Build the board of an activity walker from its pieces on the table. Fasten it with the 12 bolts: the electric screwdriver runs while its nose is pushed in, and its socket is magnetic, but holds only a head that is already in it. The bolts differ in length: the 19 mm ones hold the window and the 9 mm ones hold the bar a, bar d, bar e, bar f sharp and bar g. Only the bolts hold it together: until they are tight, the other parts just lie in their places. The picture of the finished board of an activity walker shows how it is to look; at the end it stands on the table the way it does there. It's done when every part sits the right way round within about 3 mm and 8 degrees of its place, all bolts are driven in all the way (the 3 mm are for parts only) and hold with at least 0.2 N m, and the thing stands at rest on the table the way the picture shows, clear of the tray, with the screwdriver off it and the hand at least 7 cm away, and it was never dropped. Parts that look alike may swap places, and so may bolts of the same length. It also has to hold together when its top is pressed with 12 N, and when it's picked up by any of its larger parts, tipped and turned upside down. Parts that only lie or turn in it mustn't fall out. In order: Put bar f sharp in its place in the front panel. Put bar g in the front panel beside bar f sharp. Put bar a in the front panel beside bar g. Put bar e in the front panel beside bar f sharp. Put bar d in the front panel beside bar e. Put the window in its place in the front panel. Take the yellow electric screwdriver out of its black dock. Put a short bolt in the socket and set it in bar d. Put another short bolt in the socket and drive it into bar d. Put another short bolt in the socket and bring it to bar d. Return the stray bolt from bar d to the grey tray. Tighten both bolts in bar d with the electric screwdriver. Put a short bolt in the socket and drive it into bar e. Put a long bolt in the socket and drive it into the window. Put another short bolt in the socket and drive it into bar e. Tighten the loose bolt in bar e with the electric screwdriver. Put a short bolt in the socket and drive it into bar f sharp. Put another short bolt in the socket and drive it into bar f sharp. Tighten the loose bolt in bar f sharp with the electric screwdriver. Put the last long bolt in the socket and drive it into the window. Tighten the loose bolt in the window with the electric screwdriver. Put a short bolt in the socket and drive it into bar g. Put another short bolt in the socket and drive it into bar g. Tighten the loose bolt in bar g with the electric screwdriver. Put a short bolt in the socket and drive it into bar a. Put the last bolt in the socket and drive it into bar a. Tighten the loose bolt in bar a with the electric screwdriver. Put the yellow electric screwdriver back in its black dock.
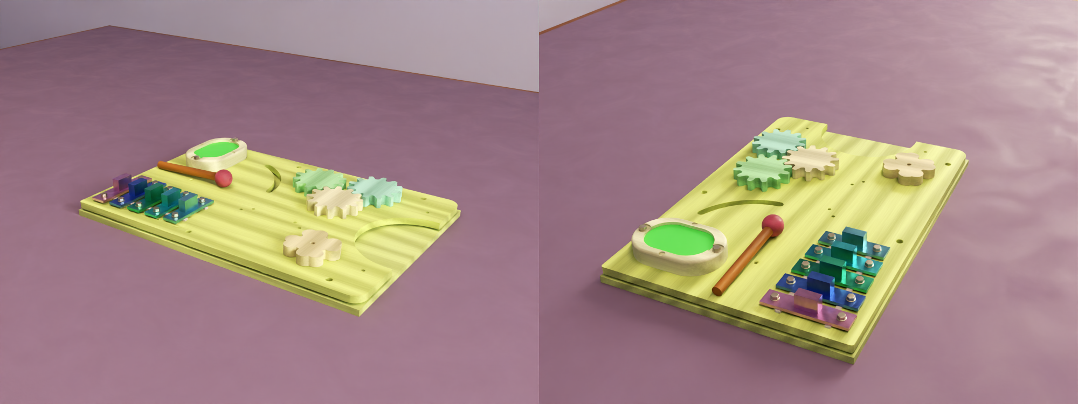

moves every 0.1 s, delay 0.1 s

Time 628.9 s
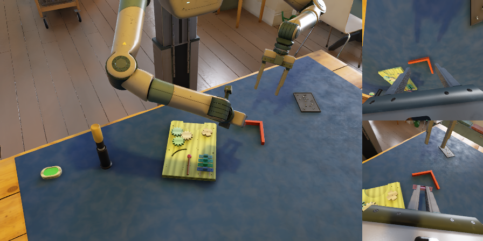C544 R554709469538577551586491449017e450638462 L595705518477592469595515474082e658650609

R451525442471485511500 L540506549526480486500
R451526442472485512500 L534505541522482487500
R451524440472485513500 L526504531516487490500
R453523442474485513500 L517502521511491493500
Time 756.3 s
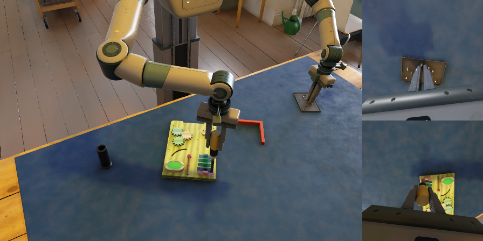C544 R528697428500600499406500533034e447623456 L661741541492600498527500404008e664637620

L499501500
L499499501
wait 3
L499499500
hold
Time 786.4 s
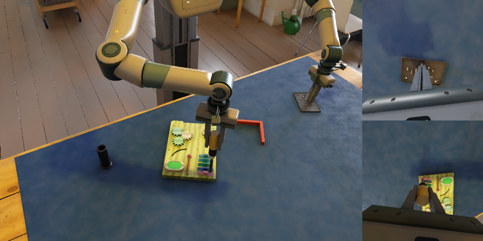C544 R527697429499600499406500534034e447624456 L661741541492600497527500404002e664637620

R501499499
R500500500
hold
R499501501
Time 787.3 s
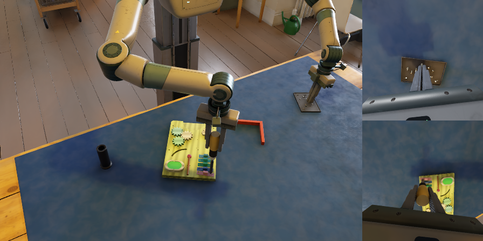C544 R528698428499600499406500534034e447624456 L661741541492600497527500404002e664637620

R499500500
R499500501
R499498501
R499499502
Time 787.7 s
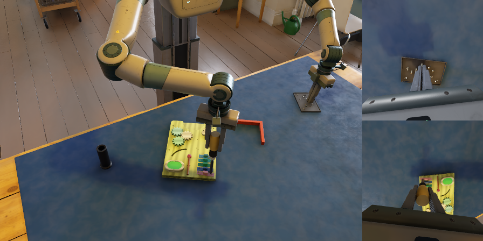C544 R528698428499600499406500534034e448624456 L661741541492600497527500404002e664637620

hold
R499499501
hold
hold
hold
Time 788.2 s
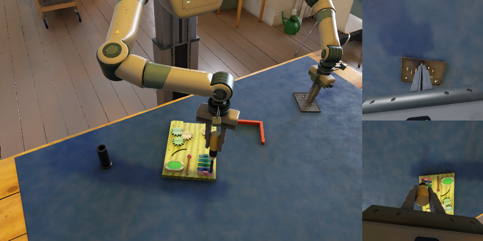C544 R528698428499600499406500534034e447624456 L661741541492600497527500404002e664637620

hold
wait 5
R498499502
R497498502
R496497502
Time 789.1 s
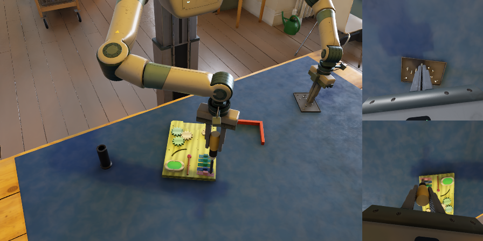C544 R528698428499600499406500534034e447624456 L661741541492600497527500404002e664637620

R497496502
R498496501
R500496500
hold
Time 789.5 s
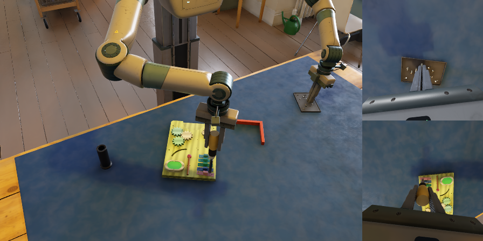C544 R527698429499600499406500533034e447624456 L661741541492600497527500404002e664637620

R501498500
hold
R500499500
R500500500
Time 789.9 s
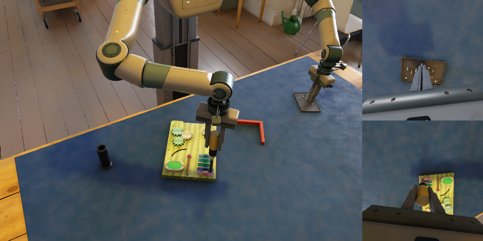C544 R527698429499600499406500534034e447624456 L661741541492600497527500404002e664637620

hold
R499501501
R499500501
hold
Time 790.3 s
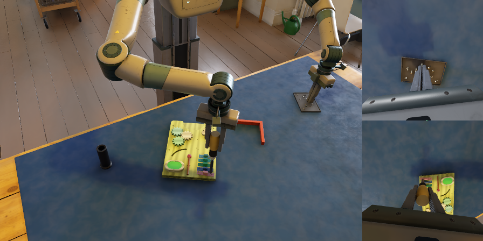C544 R528698429499600499406500534034e447624456 L661741541492600497527500404002e664637620

hold
hold
R499500500
hold
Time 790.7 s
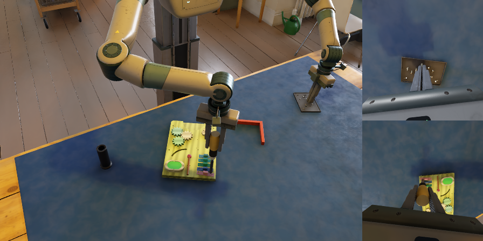C544 R528698429499600499406500534034e447624456 L661741541492600497527500404002e664637620

R499499501
R499499501
hold
hold
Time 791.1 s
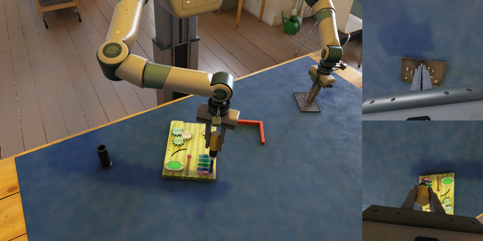C544 R528698429499600499406500534034e447624456 L661741541492600497527500404002e664637620

hold
hold
hold
hold
hold
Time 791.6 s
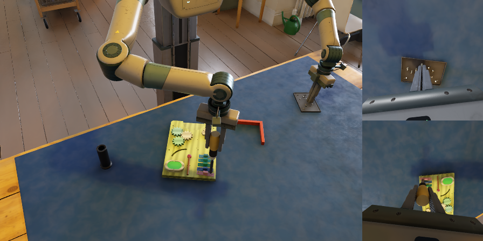C544 R528698429499600499406500534034e447624456 L661741541492600497527500404002e664637620

hold
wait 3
R498499501
R497497502
hold
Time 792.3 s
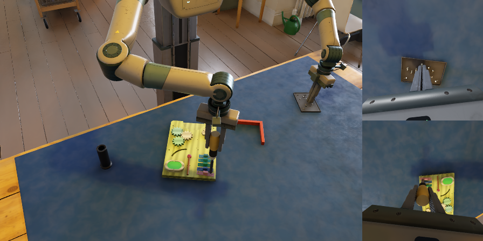C544 R528698429499600499406500534034e447624456 L661741541492600497527500404002e664637620

R498496502
hold
R500497500
hold
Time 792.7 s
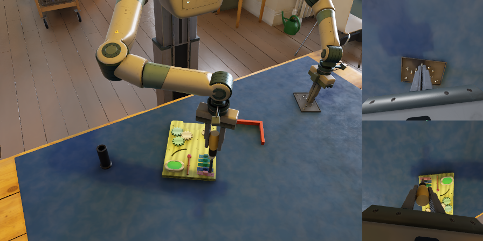C544 R527698429499600499406500534034e447624456 L661741541492600497527500404002e664637620

R501498499
R501499500
R500500500
hold
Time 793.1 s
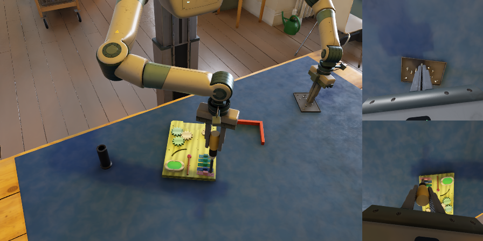C544 R528698429499600499406500534034e447624456 L661741541492600497527500404002e664637620

R499501501
hold
hold
hold
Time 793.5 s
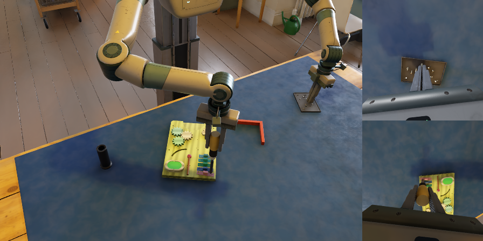C544 R528698428499600499406500534034e447624456 L661741541492600497527500404002e664637620

hold
R499498501
R499499501
hold
hold
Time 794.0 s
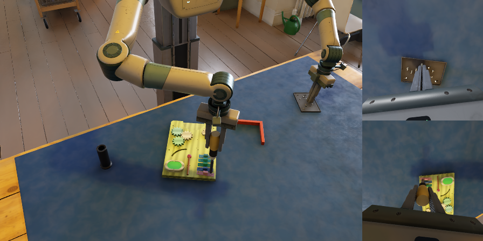C544 R528698429499600499406500534034e448624456 L661741541492600497527500404002e664637620

hold
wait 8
R498499501
R496498501
R496497501
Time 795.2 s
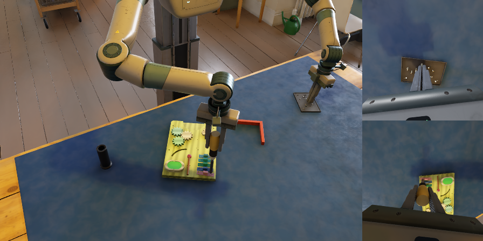C544 R528698429499600499406500534034e447624456 L661741541492600497527500404002e664637620

hold
R499497500
hold
R501498500
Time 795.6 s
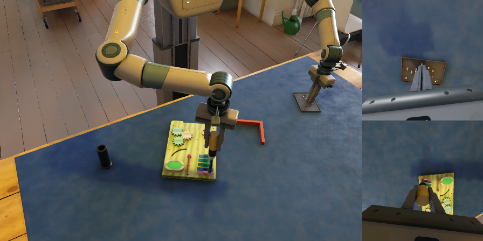C544 R527698429499600499406500533034e447624456 L661741541492600497527500404002e664637620

R501498500
hold
R500499500
hold
R500500501
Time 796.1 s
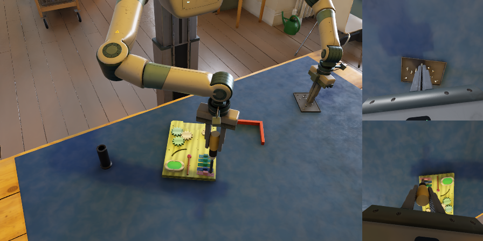C544 R527698428499600499406499534034e447624456 L661741541492600497527500404002e664637620

hold
hold
R499500502
hold
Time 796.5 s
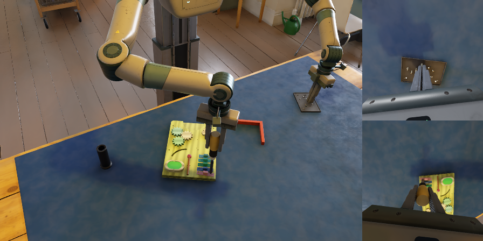C544 R528698428499600499406499534034e448624456 L661741541492600497527500404002e664637620

R498500501
R499499501
hold
hold
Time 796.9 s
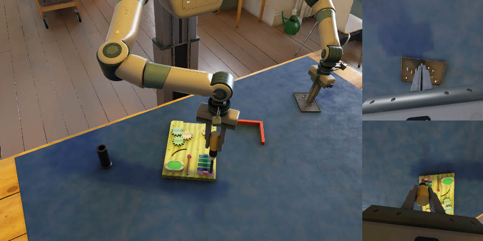C544 R528698428499600499406500534034e447624456 L661741541492600497527500404002e664637620

hold
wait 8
R498500501
R497500501
R496499502
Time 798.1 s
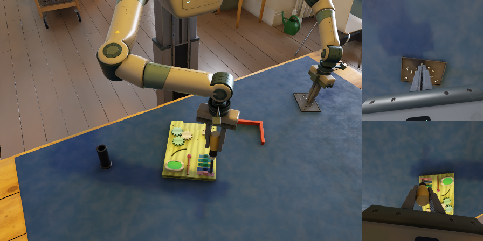C544 R528698428499600499406500534034e448624456 L661741541492600497527500404002e664637620

hold
R497499501
hold
R499499499
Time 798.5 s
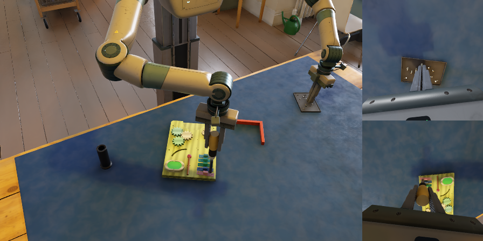C544 R527698429500600499406500533034e447624456 L661741541492600497527500404002e664637620

hold
R500499499
hold
R500500499
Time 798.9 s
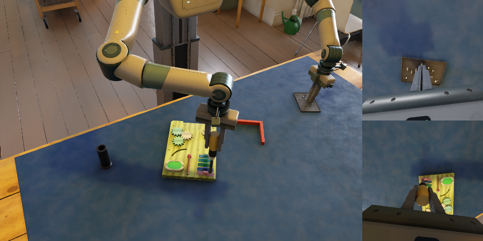C544 R527698428499600499406499534034e447624456 L661741541492600497527500404002e664637620

R500501500
R500502500
hold
R499498500500500500500
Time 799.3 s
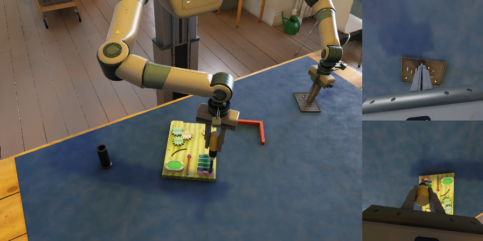C544 R527698428499600500406499534034e448624456 L661741541492600497527500404002e664637620

hold
hold
hold
hold
hold
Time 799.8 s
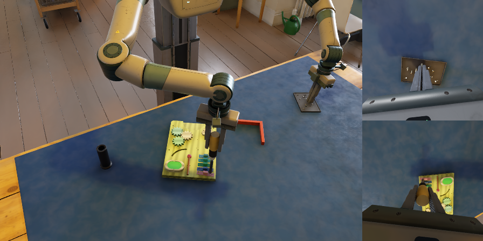C544 R527698428499600500406499534034e448624456 L661741541492600498527500404002e664637620

hold
hold
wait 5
R497497502
R495496503
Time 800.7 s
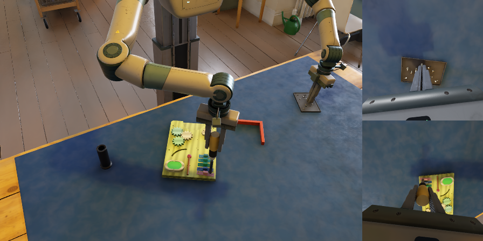C544 R527698428499600500406499534034e448624456 L661741541492600497527500404002e664637620

hold
R497496501
R499497500
R501497499
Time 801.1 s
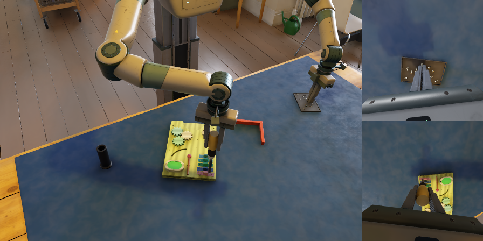C544 R526698429499600500406499533034e447624456 L661741541492600497527500404002e664637620

hold
R502498500
hold
hold
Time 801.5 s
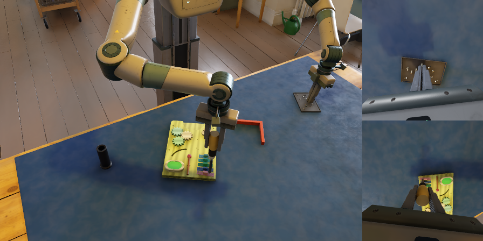C544 R527697428499600500406499534034e447624456 L661741541492600497527500404002e664637620

R500499501
R500500501
hold
hold
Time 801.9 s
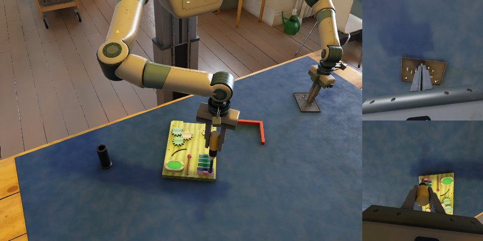C544 R527698428499600500406499534034e448624456 L661741541492600497527500404002e664637620

R499500501
hold
hold
hold
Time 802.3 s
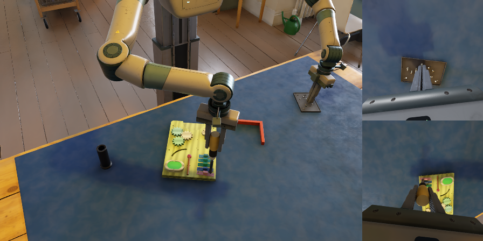C544 R527698428499600500406499534034e448624456 L661741541492600497527500404002e664637620

hold
R500499501
hold
R499499501
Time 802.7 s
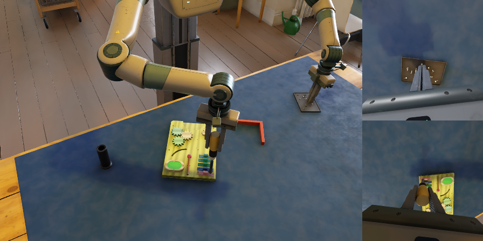C544 R528698428499600500406499534034e448624456 L661741541492600497527500404002e664637620

hold
R498500501
hold
hold
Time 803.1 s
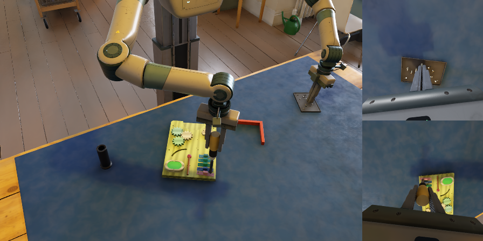C544 R527698428499600500406499534034e448624456 L661741541492600497527500404002e664637620

R499498501
hold
hold
hold
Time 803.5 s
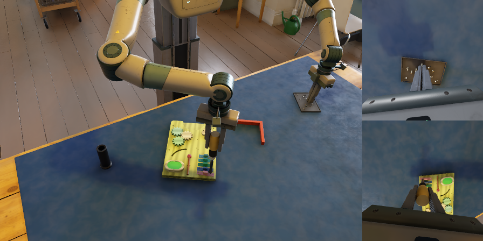C544 R527698428499600499406499534034e448624456 L661741541492600497527500404002e664637620

hold
hold
hold
hold
hold
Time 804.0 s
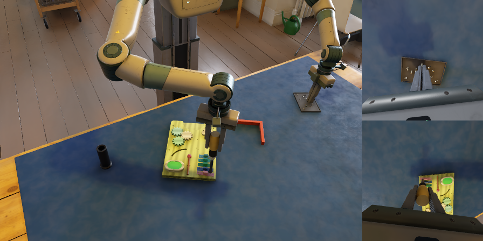C544 R527698428499600500406499534034e448624456 L661741541492600497527500404002e664637620

hold
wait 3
R498498501
R496496502
R495495502
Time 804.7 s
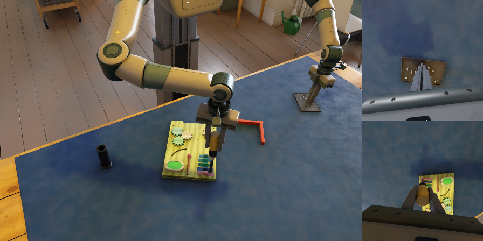C544 R527698428499600500406499534034e448624456 L661741541492600497527500404002e664637620

hold
R499497501
R500498500
R501498500
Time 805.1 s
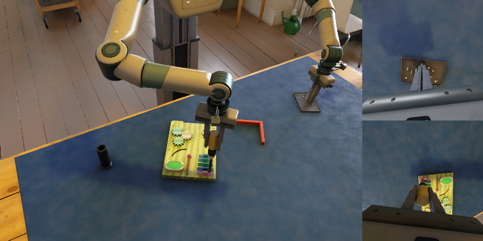C544 R527697429499600500406499534034e447624456 L661741541492600497527500404002e664637620

hold
R501498500
hold
R500498499
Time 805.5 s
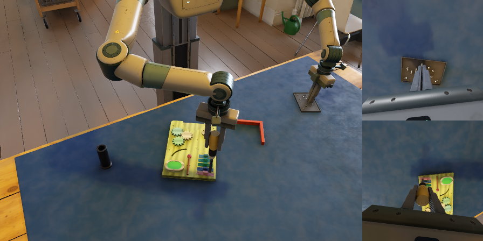C544 R527697428499600500406499534034e447624456 L661741541492600497527500404002e664637620

R500498500
R500499500
hold
R499500500
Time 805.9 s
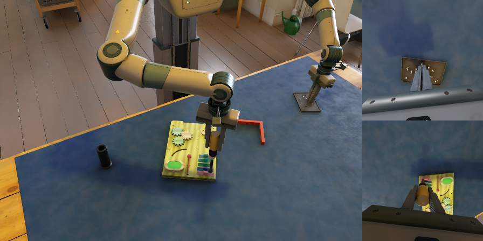C544 R527697428499600500406499534034e448624456 L661741541492600497527500404002e664637620

hold
R499500501
R499499501
hold
